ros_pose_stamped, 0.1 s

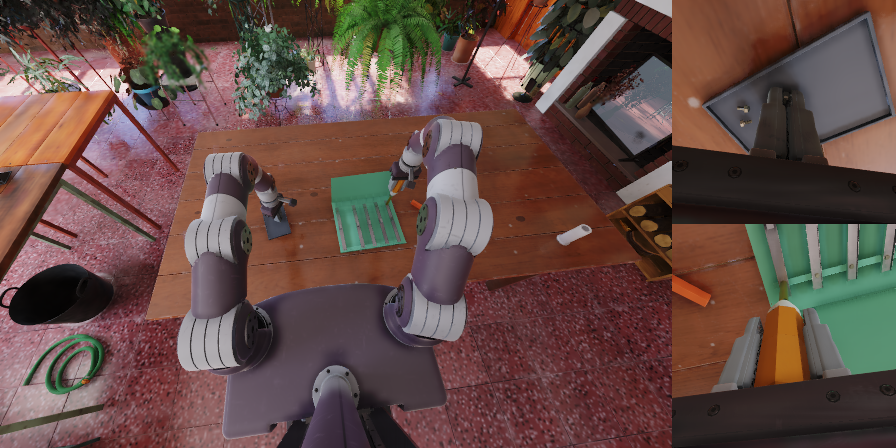R 543 -312 902, 8 7 -99, 0 100 7, 35. L 534 177 777, 0 0 -100, -89 45 0, 6. Base. Camera 9 -9 1594, 49 -6 -87, -12 -99 0
right_pose: {position: {x: 0.5427, y: -0.3116, z: 0.9020}, orientation: {x: 0.001, y: 0.999, z: 0.037, w: 0.038}}
right_gripper: {position: 0.0351}
left_pose: {position: {x: 0.5341, y: 0.1771, z: 0.7767}, orientation: {x: 0.524, y: -0.852, z: -0.001, w: 0.001}}
left_gripper: {position: 0.0060}
base: {forward: 0.0000, left: 0.0000, turn_left: 0.000}

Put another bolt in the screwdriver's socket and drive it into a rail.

right_pose: {position: {x: 0.5356, y: -0.3180, z: 0.8999}, orientation: {x: 0.002, y: 0.996, z: 0.065, w: 0.062}}
right_gripper: {position: 0.0252}
left_pose: {position: {x: 0.5336, y: 0.1762, z: 0.7757}, orientation: {x: 0.524, y: -0.852, z: -0.002, w: 0.001}}
left_gripper: {position: 0.0000}
base: {forward: 0.0000, left: 0.0001, turn_left: 0.000}
